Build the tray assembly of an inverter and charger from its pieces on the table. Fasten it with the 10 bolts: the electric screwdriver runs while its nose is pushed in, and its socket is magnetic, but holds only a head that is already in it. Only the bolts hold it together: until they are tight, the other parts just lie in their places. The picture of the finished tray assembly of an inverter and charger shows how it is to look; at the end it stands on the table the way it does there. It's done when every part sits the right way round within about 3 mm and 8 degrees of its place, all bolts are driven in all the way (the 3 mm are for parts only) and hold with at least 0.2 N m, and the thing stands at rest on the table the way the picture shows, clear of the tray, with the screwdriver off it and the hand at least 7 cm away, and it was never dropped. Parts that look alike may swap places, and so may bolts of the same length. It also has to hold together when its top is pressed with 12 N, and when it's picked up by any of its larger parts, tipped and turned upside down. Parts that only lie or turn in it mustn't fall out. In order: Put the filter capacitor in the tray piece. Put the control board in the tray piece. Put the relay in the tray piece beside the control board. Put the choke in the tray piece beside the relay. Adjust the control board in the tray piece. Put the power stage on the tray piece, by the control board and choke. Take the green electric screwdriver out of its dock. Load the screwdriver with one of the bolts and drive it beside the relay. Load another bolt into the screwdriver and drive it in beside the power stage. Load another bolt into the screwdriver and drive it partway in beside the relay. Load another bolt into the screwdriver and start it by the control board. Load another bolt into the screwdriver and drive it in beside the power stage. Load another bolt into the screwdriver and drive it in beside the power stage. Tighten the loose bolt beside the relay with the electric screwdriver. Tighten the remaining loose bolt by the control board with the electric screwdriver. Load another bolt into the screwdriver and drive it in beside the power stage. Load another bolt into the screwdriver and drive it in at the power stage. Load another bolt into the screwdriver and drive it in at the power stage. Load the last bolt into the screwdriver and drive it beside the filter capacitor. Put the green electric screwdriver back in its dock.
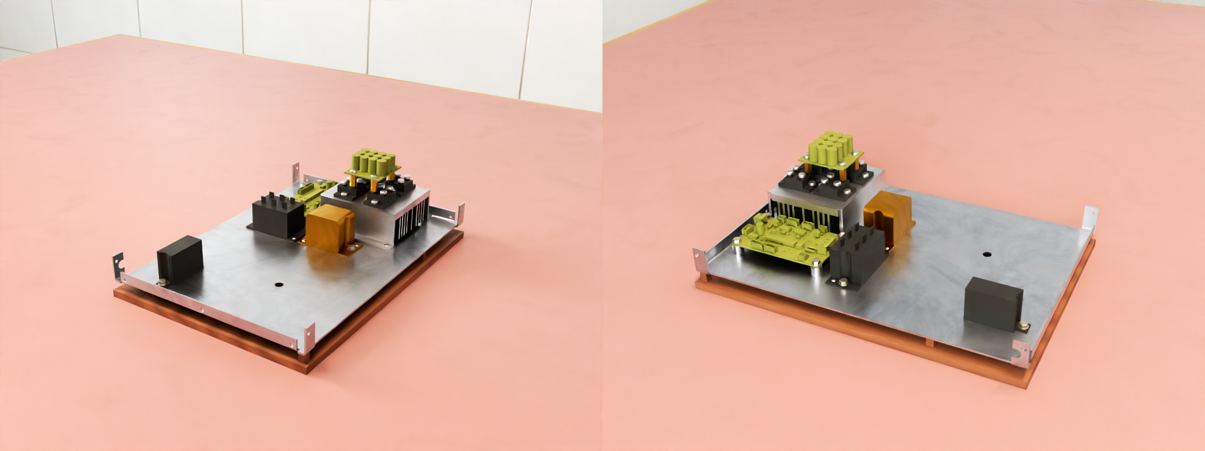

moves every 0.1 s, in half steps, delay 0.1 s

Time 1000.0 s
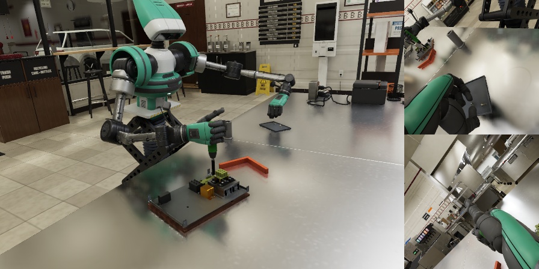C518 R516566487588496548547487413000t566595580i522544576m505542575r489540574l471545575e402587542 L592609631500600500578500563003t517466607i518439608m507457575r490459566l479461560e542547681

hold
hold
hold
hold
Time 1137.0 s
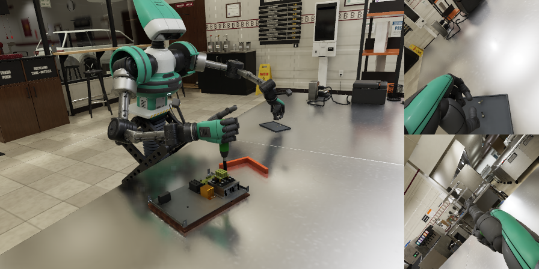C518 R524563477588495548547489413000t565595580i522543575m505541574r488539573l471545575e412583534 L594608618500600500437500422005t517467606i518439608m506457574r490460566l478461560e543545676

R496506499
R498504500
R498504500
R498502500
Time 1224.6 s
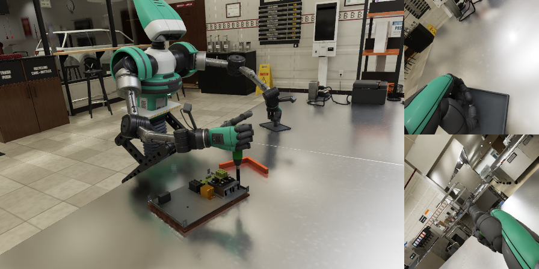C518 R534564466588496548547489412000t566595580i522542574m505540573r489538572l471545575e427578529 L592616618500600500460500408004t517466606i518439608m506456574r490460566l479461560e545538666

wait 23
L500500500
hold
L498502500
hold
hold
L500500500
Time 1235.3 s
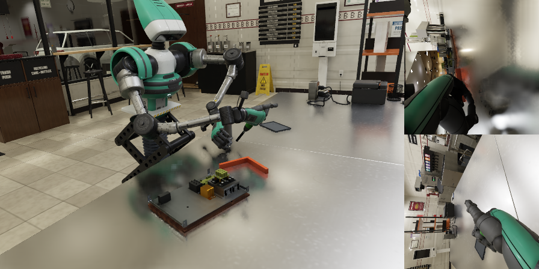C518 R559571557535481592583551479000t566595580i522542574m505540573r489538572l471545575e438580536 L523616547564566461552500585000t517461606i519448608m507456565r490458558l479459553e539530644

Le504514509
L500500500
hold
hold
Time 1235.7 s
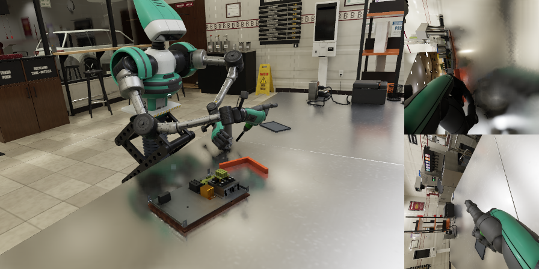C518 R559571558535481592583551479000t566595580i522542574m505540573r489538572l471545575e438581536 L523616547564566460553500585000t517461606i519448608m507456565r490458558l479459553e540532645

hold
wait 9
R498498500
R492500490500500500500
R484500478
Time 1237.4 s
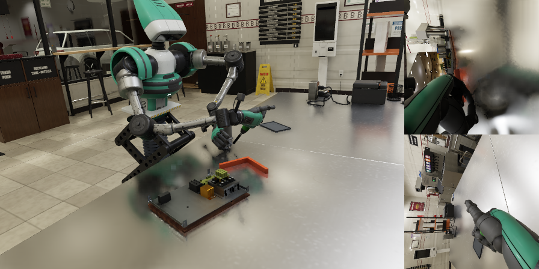C518 R553571549536480591583551479000t566595580i522542574m505540573r489538572l471545575e434581534 L523616547564566460553500585000t517461606i519448608m507456565r490458558l479459553e540532645

R481506482500500500500
R489506494
R495506503 L500498502
R495506505
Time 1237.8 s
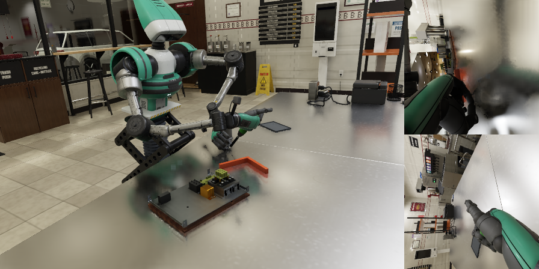C518 R551573547536480591584550479000t566595580i522542574m505540573r489538572l471545575e432581534 L522616547564566460553500585000t517461606i519448608m507456565r490458558l479459553e540532645

R495508505 Li501505497
R495508505
R494508507
R492510511
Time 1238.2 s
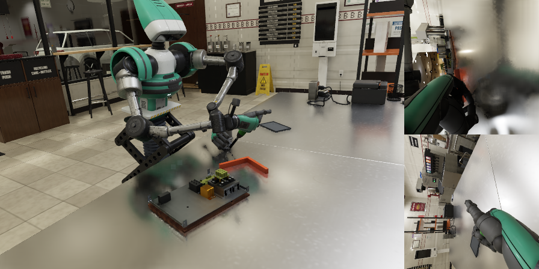C518 R550575548535480591584550479000t566595580i522542574m505540573r489538572l471545575e431582534 L522616547564566460553500585000t518461606i519448608m507456565r490458558l479459553e540532645

R492512511e487502502
R494512511
R494510507 Lt499497499
R493510505
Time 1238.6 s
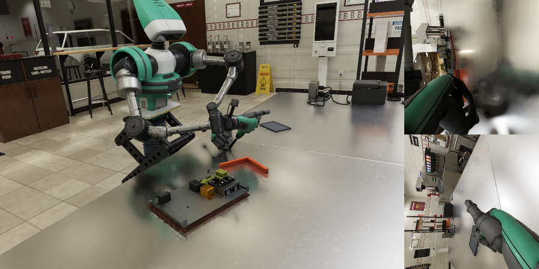C518 R549576549535481592584550479000t566595580i522542574m505540573r489538572l471545575e430582534 L522616548564566460553500585000t518461607i519448608m507456565r490458558l479459553e540532645

R495508503
R499508504
R501506504 Lt500496498i500502499
hold
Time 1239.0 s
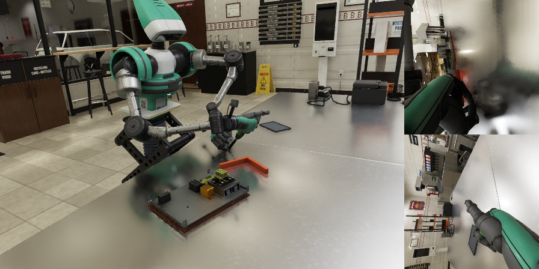C518 R549576549535481592584550479000t566595580i522542574m505540573r489538572l471545575e430582534 L522616548563566460553500585000t518462607i519450606m507456565r490458558l479459553e540532645

hold
R497504505
hold
R499504506
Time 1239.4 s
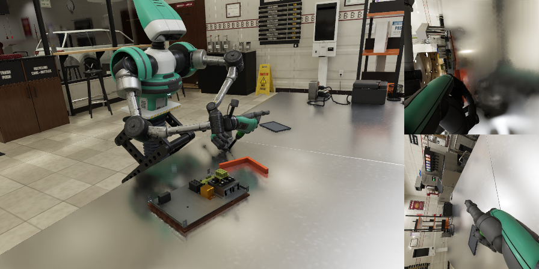C518 R549576549534482592584550479000t566595580i522542574m505540573r489538572l471545575e430582534 L522616548563566460553500585000t518462607i519449606m507456565r490458558l479459553e540532645

R499504504
R498502502
R501498496
R506492493
R510490492 Li500502500
R510486492
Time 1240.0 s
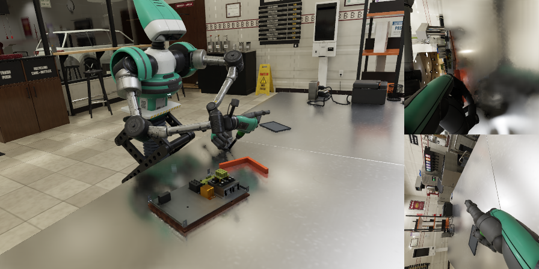C518 R550575548535481592584550479000t566595580i522542574m505540573r489538572l471545575e431582534 L523616547564566460553500585000t518461607i519449607m507456565r490458558l479459553e540532645

R507486493 L500500500t500495497
R507484493
R509482494
R509482494
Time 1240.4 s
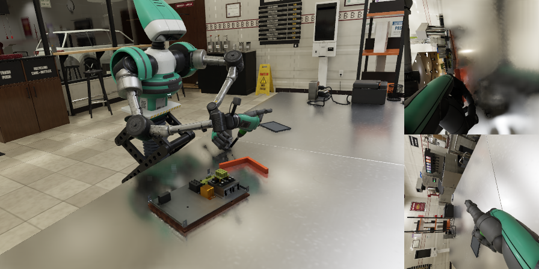C518 R551572547535480591584550479000t566595580i522542574m505540573r489538572l471545575e433581533 L523616547564566460553500585000t517461607i519449608m507456565r490458558l479459553e540532645

R507488497 Lt501496498
hold
hold
Li501503498
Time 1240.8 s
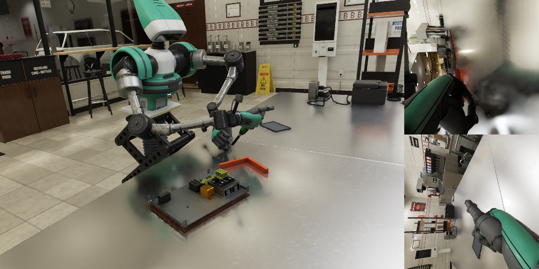C518 R553571546535480591584550479000t566595580i522542574m505540573r489538572l471545575e434580533 L523616547564566460553500585000t517461606i519449608m507456565r490458558l479459553e540532645

hold
hold
hold
hold
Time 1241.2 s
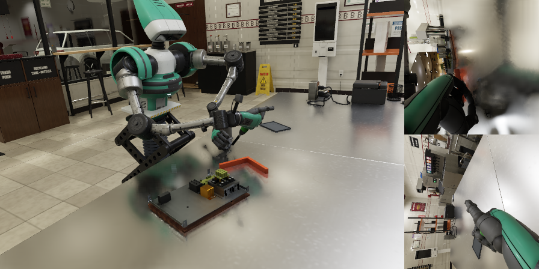C518 R553571546535480591584550479000t566595580i522542574m505540573r489538572l471545575e434580533 L523616547564566460553500585000t517461607i520449607m507456565r490458558l479459553e540532645

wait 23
Lt502496498
hold
hold
Lt501496498
hold
hold
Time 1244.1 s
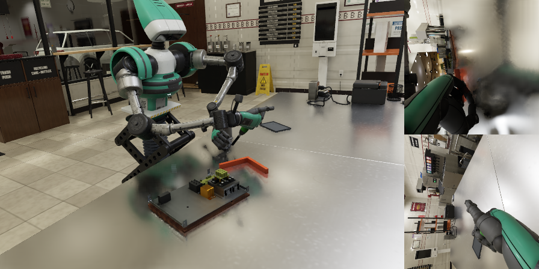C518 R553571546535480591584550479000t566595580i522542574m505540573r489538572l471545575e434580533 L523616547564566460553500585000t518461607i520449607m507456565r490458558l479459553e540532645

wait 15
R500496498 Lt500498499i500502499
R503494496 Lt500499500i500501500
R504490489 L500496500t500501500i500499500
R505484475 L500492500t500502500i500498500
R499478455 L502488500503498505500i500496500m500500502r500500502l500500502
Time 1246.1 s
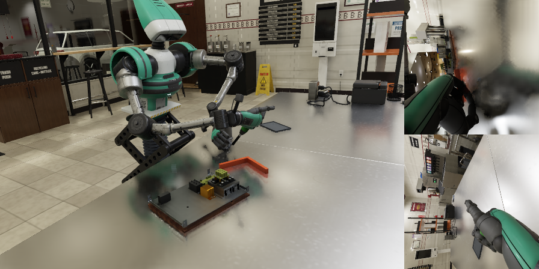C518 R553570544535480591584551479000t566595580i522542574m505540573r489538572l471545575e435579532 L523616547564566460553500585000t518462607i520448607m507456565r490458558l479459553e540531645

R489476434 L502486498508498512500t500506499i499492500m500501505r500501504l500501504
R478474418498500502500 L505484497514500521500t500504499m500500506r500501504
R470472406 L505484497520500531500i499495500m500500505r500501505l500502503
R468472406 L507486497525500540500m500500504r500501503l500501503
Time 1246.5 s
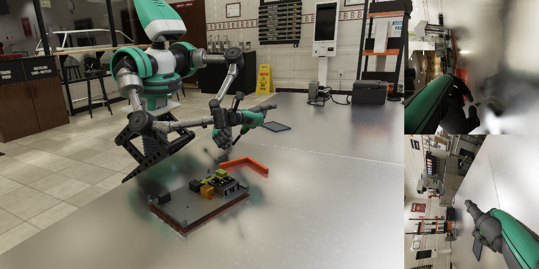C518 R550564527536480591583551478000t566595580i522542574m505540573r489538572l471545575e437573528 L523613547554578467552500585004t518467606i519440607m507456572r490460563l478460557e540523644

R472474417 L507488497528500544500l500500502
R480480437 L509488496526500542500r500500502
R487488463 L509486494520500533500
R491494482 L507488493515500526500e449450451
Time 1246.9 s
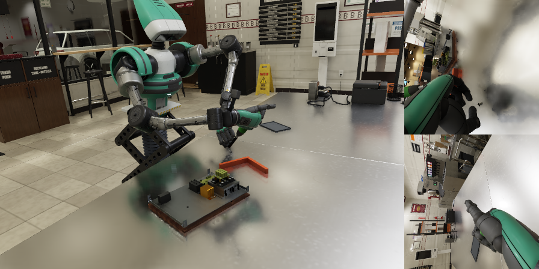C518 R546561514536480591583551478000t566595580i522542574m505540573r489538572l471545575e439568524 L524612547531593480553500585004t518467606i518439607m507457574r490460566l478461559e531506634

R494494491e495492493 L505492497514500523500e471482472
R497496493 L506498501518500524500e489504485
R499490496e498484498 L509490498519498526500e496512489
L504502501521498529500
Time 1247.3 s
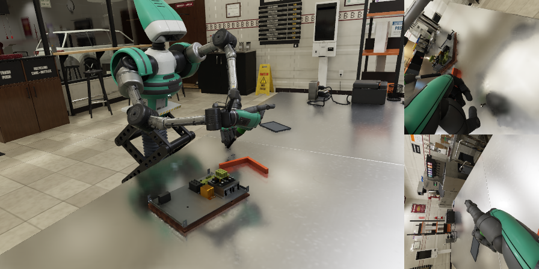C518 R545561512536481591583552479000t565595580i522542574m505540573r489538572l471545575e438569522 L524612547511599493553500585004t518467606i518439607m507457574r490460566l478461559e527506629

L507486495514498521500e501516494
L499504504509500514500
L502498500503500507500
hold
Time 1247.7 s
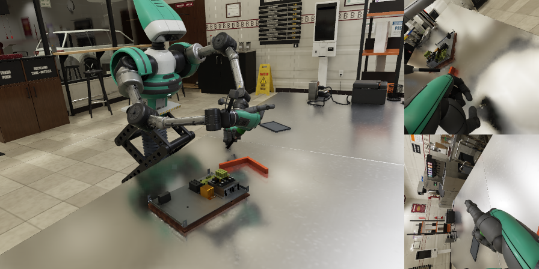C518 R545560511535480591583551479000t565595580i522542574m505540573r489538572l471545575e438567522 L525610546500600500552500585004t518467606i518439607m507457574r490460566l478461559e528509629

hold
hold
hold
hold
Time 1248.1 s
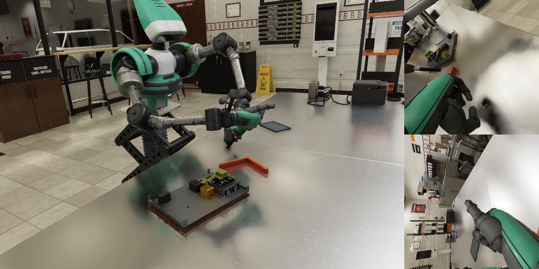C518 R545560511535480591584551478000t565595580i522542574m505540573r489538572l471545575e438567522 L525610546500600500552500585004t518467606i518439607m507457574r490460566l478461559e528509629

hold
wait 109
L497504504500502500500
L493510505500506500500
L488518508500510500500e509522504
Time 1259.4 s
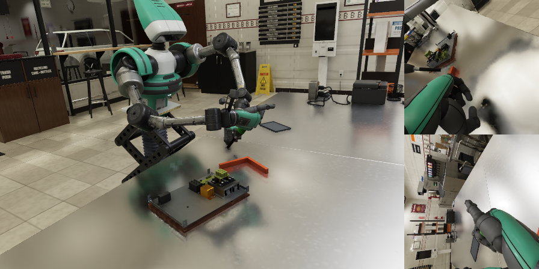C518 R545560511535480591584551478000t565595580i522542574m505540573r489538572l471545575e438567522 L524611547500600500553500585004t518467606i518439607m507457574r490460566l478461559e528509629

L486524509500512500500
L490522508500510500500e511528506
L493524507
L500514502500502500500
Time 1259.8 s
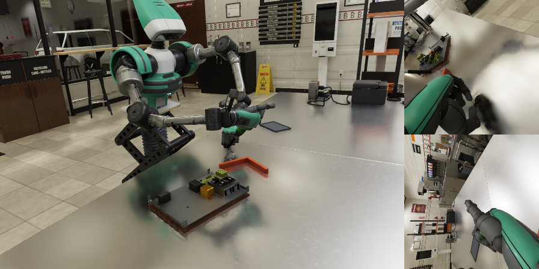C518 R545560511535480591584551479000t565595580i522542574m505540573r489538572l471545575e438566523 L522616548500600500559500581004t518467606i518439607m507457574r490460566l478461559e530515630

L500510500e507514504
hold
hold
hold
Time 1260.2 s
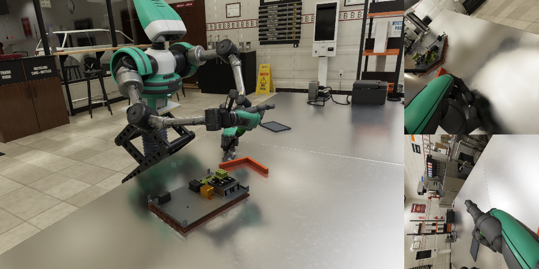C518 R545560511536480591583551479000t565595580i522542574m505540573r489538572l471545575e438567522 L522618548500600500560500580004t518467606i519439607m507457574r490460566l478461559e531517630

hold
hold
hold
hold
hold
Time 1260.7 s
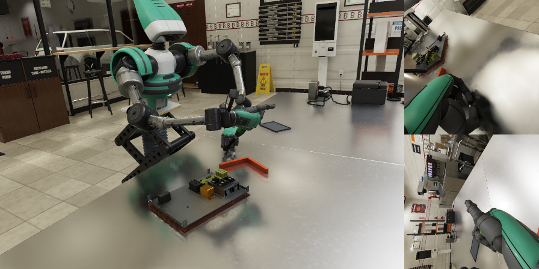C518 R545560511535480591584551478000t565595580i522542574m505540573r489538572l471545575e438567523 L522617548500600500560500580004t518467606i519439607m507457574r490460566l478461559e531517630

hold
L500500502
Le503506505
hold
L500500500e505508505
hold
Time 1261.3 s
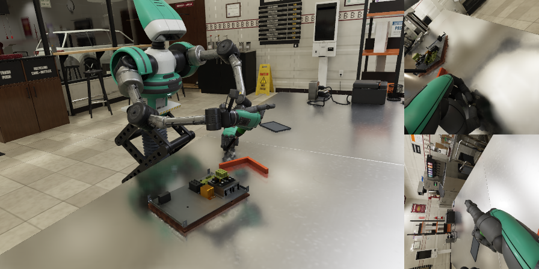C518 R545560511535480591584550478000t565595580i522542574m505540573r489538572l471545575e438566523 L522617548500600500560500580004t518467606i519439607m507457574r490460566l478461559e531518631

L500502500e507508506
R500498500 L500500500
hold
hold
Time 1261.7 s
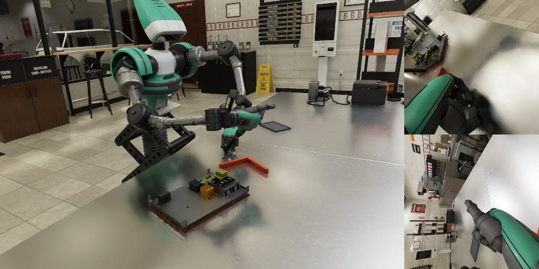C518 R545560511535480591584551478000t565595580i522542574m505540573r489538572l471545575e438567523 L522618548500600500559500580004t518467606i518439607m507457574r490460566l478461559e532519632

hold
Li499500501
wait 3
Lt500498501i500502501
Lt500496501i501505501
Lt500496500i501505500
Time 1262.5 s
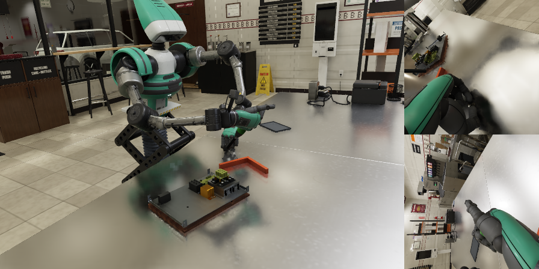C518 R545560511535480591584551478000t565595580i522542574m505540573r489538572l471545575e438567523 L522618548500600500560500580001t518465607i518441608m507457574r490460566l478461559e532519632

L502502500t500497500i501505500
Li500505500
Lt500498500i500504500
Lt500498500i500503500
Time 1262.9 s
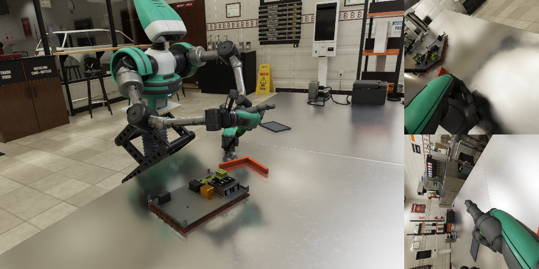C518 R545560511535480591584551478000t565595580i522542574m505540573r489538572l471545575e438567523 L522618548500600500559500580000t518462607i519448608m507457574r490460566l478461559e532519632

Lt499496500
L500502502t500500499
Lt500498498i500503498m500500498r500500498l501500499
Li501503498m500500497r500500497l501500497
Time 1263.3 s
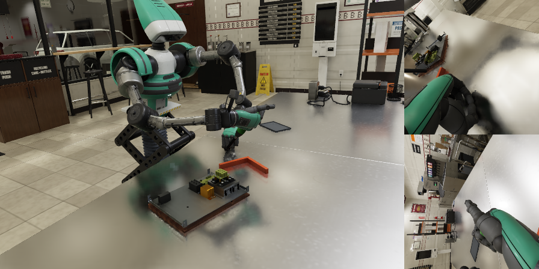C518 R545560511535480591584551478000t565595580i522542574m505540573r489538572l471545575e438567523 L522618548500600500559500580000t518461606i519448608m507457573r490460566l479461559e532519632

Lt501497498i501504498m500500497
L500500502m500500497r500500497l500500498
L498498502t500497499m500500497r500500497l500500498e503504505
L500496502m500500497l500500498
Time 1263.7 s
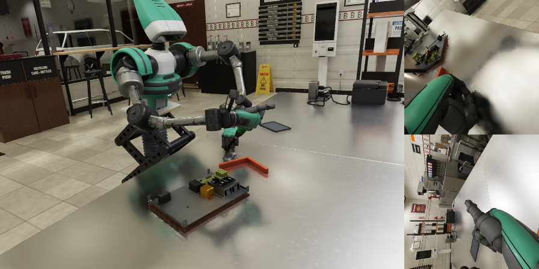C518 R545560511535480591584551478000t565595580i522542574m505540573r489538572l471545575e438567523 L522618548500600500560500580000t518461606i520448608m507457569r491460562l479460556e533519632

L500492500m500500497r500500497l500499498
L500490500r499499498l500499498e505500507
L498492500m500499498
Lr500499499
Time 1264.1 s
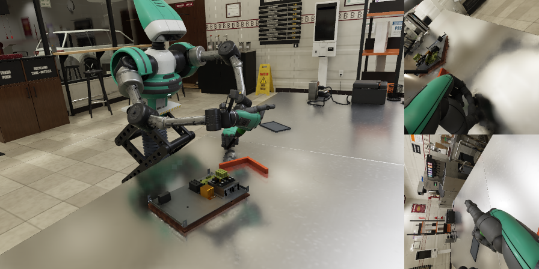C518 R545560511535480591584551479000t565595580i522542574m505540573r489538572l471545575e438567523 L522617548500600500559500580000t518461606i520448608m507456566r490459559l479459553e533519633

L498498500r500499499
Lr500499499
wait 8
L500496502498500498500
R500498502 L500494502
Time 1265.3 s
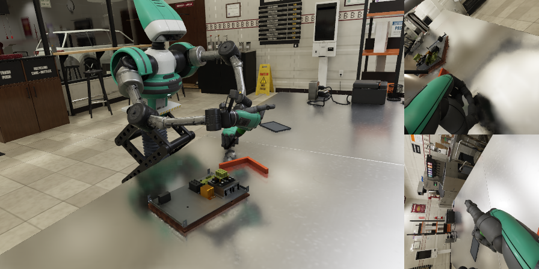C518 R545560511535480591584551478000t565595580i522542574m505540573r489538572l471545575e438567523 L522616548500600500560500580000t518461606i520448608m507456565r490458558l479459553e533519633

R502496509 L500490502494500491500
R506492520 L497488504487498481500
R512488541 L495490503480496469500
R520486563 L493494503473494460500
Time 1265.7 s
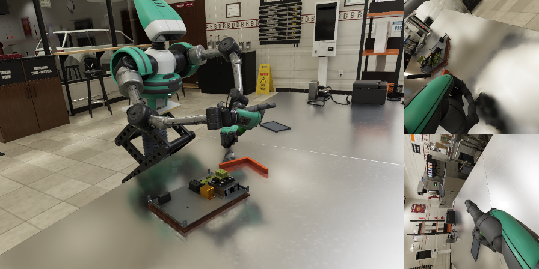C518 R547559517536480591583551478000t565595580i522542574m505540573r489538572l471545575e437568523 L522614548517598489558499582000t518461606i520448608m507456565r490458558l479459553e533512634

R528494583 L492496500470494455500t501497499
R532504594 L493498503467496452500e459454469
R534520597e499528524 L496502501467496452500e471482474
R531530590 L498504502467494452500e487510481
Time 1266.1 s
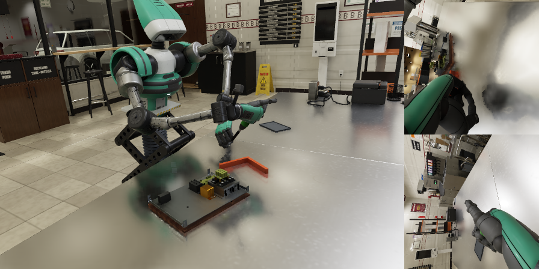C518 R553561536535480591584550479000t565595580i522542574m505540573r489538572l471545575e437572528 L522614547548582470554499584000t518461606i520449608m507456565r490458558l479459553e526503629

R529548579e505534524 L497512505473494460500e501532486
R526534562 L500504500476496469500e507534493
R521538555 L496512501486498481500e513540498
R519516549 L498506498492500488500
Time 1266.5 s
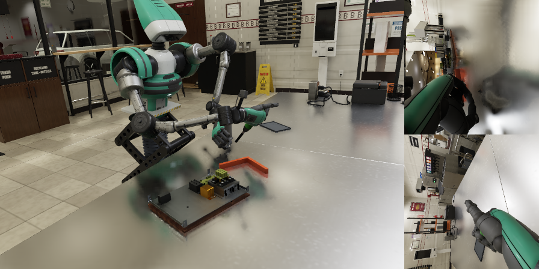C518 R558569548535480591583551479000t565595580i522542574m505540573r489538572l471545575e438579533 L523615547563567461552500585000t518461606i520449608m507456565r490458558l479459553e527510628

R513506546 L498504500e511520506
R505512544
R501504533 L502502500e510512510
R498500522 L502498498
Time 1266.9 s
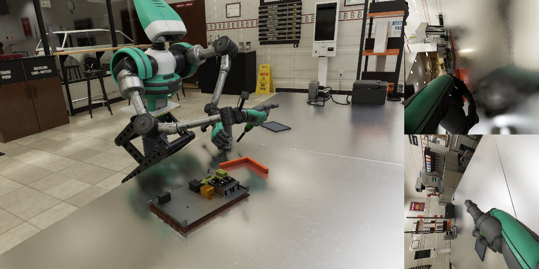C518 R560570557536480591584550478000t565595580i522542574m505540573r489538572l471545575e439580536 L523616547565565461552500585000t518461606i520449608m507456565r490458558l479459553e529513629

R495500513
hold
hold
hold
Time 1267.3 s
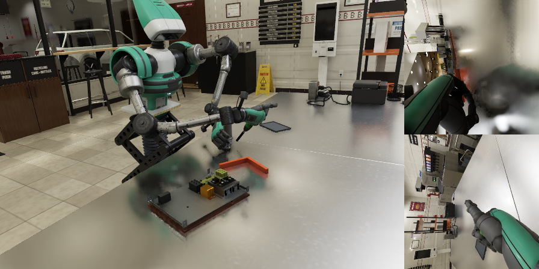C518 R559571558536480591583551478000t565595580i522542574m505540573r489538572l471545575e438580537 L523616547565565460552500585000t518461606i520449608m507456565r490458558l479459553e529514629

hold
hold
hold
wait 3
Li500504497
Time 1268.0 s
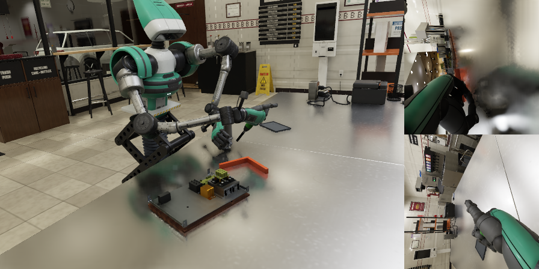C518 R559571558536480591584551478000t565595580i522542574m505540573r489538572l471545575e438580536 L523616547565565461552500585000t518461606i519449608m507456565r490458558l479459553e529513629

hold
hold
Lt500498499
hold
R494498491
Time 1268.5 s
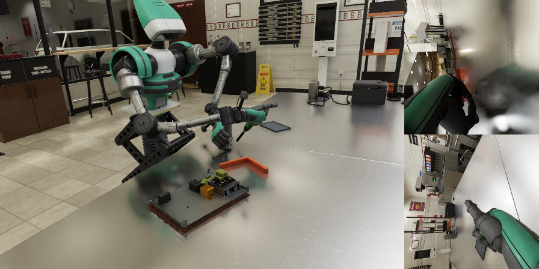C518 R559571558535480591584551478000t565595580i522542574m505540573r489538572l471545575e438580536 L523616547565565461552500585000t518461606i519449608m507456565r490458558l479459553e529513629

R488500479 Le509508508
R480502467
R475502460
R474500458500500500500
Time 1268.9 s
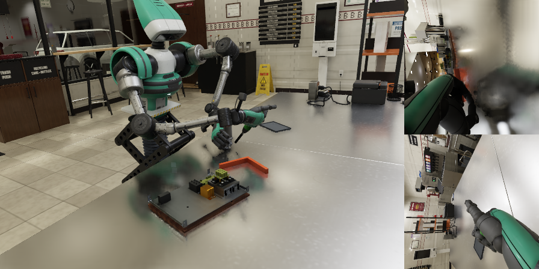C518 R555571551536480591583551478000t565595580i522542574m505540573r489538572l471545575e435580535 L523616547565565461552500585000t518461606i519449608m507456565r490458558l479459553e530514630

R475502462
R482504478
R489506494
R493506503
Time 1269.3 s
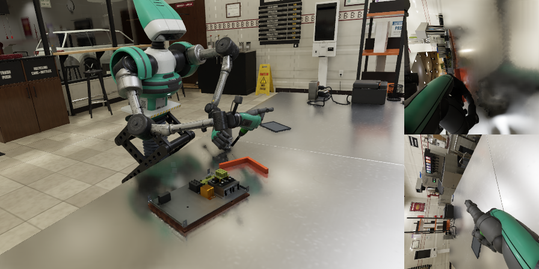C518 R552573547536480591583551479000t565595580i522542574m505540573r489538572l471545575e433580534 L523616547565565461552500585000t518461606i519449608m507456565r490458558l479459553e530514630

R495506503
R495506505
R495508505
R493508507
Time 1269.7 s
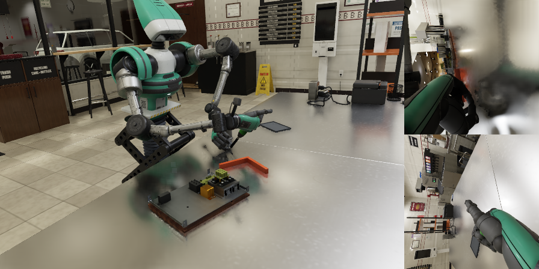C518 R551575548536480591584551479000t565595580i522542574m505540573r489538572l471545575e432581534 L523616547564566461552500585000t518461606i519449608m507456565r490458558l479459553e530515630

R490508508
R490510510
R491512513 Li501504497
R494512509
